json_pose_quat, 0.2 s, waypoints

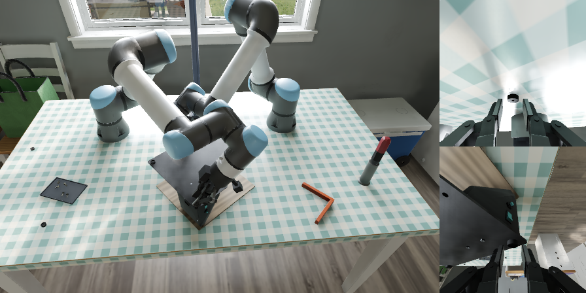R 617 -17 929, 1 -57 -82, 100 1 1, 28. L 143 -30 788, -50 30 -81, -50 -87 -1, 32. Camera 1165 -8 1638, -74 7 -67, 9 100 1
{"right": {"position": [0.617, -0.017, 0.929], "rotation": [0.216, 0.673, 0.675, -0.210], "gripper": 0.028}, "left": {"position": [0.143, -0.030, 0.788], "rotation": [0.082, -0.920, 0.246, 0.294], "gripper": 0.032}}

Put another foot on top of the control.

{"left": {"rotation": [0.078, -0.921, 0.247, 0.292], "gripper": 0.010}}
